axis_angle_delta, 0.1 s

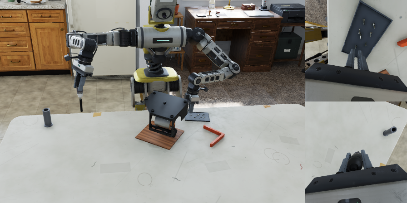R 464 -479 319, 17 -30 -94, -85 -52 1, 30. L 300 149 42, 0 -3 -100, 100 -1 0, 11. Base. Camera 1886 -377 1037, -85 16 -49, 17 99 3

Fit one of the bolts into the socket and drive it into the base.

right position: 2.4 5.3 1.1; rotation: 0.05 -0.09 1.00 5.0; gripper: 0.0
left position: 0.0 -0.1 -0.9; rotation: -0.05 -0.07 1.00 2.6
